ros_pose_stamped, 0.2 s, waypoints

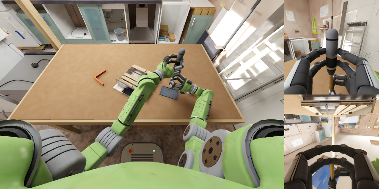R 566 -203 922, 50 86 8, -86 50 0, 0, tips 18 -6 129, 18 5 129, -18 7 130, -18 -7 130. L 560 -206 1079, 67 -74 1, -74 -67 0, 22, tips 18 20 145, 18 -19 145, -18 -19 145, -18 20 146. Base. Head 0 58. Camera 102 -2 1453, 53 0 -85, 0 -100 0
right_pose: {position: {x: 0.5663, y: -0.2025, z: 0.9221}, orientation: {x: -0.336, y: 0.587, z: 0.368, w: 0.638}}
right_gripper: {position: 0.0000}
right_thumb: {thumb_x: 0.0184, thumb_y: -0.0057, thumb_z: 0.1293}
right_index: {index_x: 0.0184, index_y: 0.0051, index_z: 0.1292}
right_middle: {middle_x: -0.0184, middle_y: 0.0068, middle_z: 0.1297}
right_ring: {ring_x: -0.0184, ring_y: -0.0066, ring_z: 0.1297}
left_pose: {position: {x: 0.5598, y: -0.2057, z: 1.0788}, orientation: {x: 0.643, y: -0.287, z: 0.649, w: 0.287}}
left_gripper: {position: 0.0225}
left_thumb: {thumb_x: 0.0184, thumb_y: 0.0197, thumb_z: 0.1453}
left_index: {index_x: 0.0184, index_y: -0.0188, index_z: 0.1455}
left_middle: {middle_x: -0.0184, middle_y: -0.0187, middle_z: 0.1454}
left_ring: {ring_x: -0.0184, ring_y: 0.0198, ring_z: 0.1457}
base: {forward: 0.0000, left: 0.0000, turn_left: 0.000}
head: {pan: 0.000, tilt: 1.011}

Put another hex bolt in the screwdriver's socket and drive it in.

right_pose: {position: {x: 0.5665, y: -0.2025, z: 0.9244}, orientation: {x: -0.336, y: 0.587, z: 0.367, w: 0.638}}
right_gripper: {position: 0.0002}
right_thumb: {thumb_x: 0.0184, thumb_y: 0.0005, thumb_z: 0.1250}
right_index: {index_x: 0.0184, index_y: -0.0051, index_z: 0.1230}
right_middle: {middle_x: -0.0184, middle_y: -0.0040, middle_z: 0.1228}
right_ring: {ring_x: -0.0184, ring_y: 0.0043, ring_z: 0.1228}
left_pose: {position: {x: 0.5600, y: -0.2059, z: 1.0742}, orientation: {x: 0.644, y: -0.288, z: 0.648, w: 0.286}}
left_gripper: {position: 0.0075}
left_thumb: {thumb_x: 0.0183, thumb_y: -0.0094, thumb_z: 0.1312}
left_index: {index_x: 0.0184, index_y: 0.0240, index_z: 0.1185}
left_middle: {middle_x: -0.0184, middle_y: 0.0241, middle_z: 0.1176}
left_ring: {ring_x: -0.0184, ring_y: -0.0234, ring_z: 0.1206}
